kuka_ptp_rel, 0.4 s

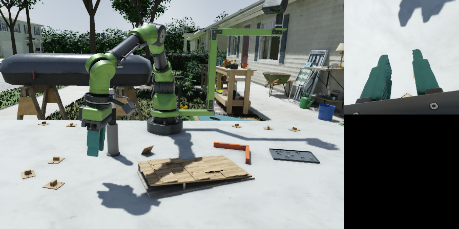R joints 8 45 -16 71 -16 75 52, 500 -186 100, -1 -12 -99, 100 -9 0, 32. Camera 1157 4 359, -97 2 -24, 2 100 1

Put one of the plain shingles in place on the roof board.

PTP_REL {A1 12.17, A2 12.75, A3 0.47, A4 -21.44, A5 1.75, A6 12.43, A7 -7.87}
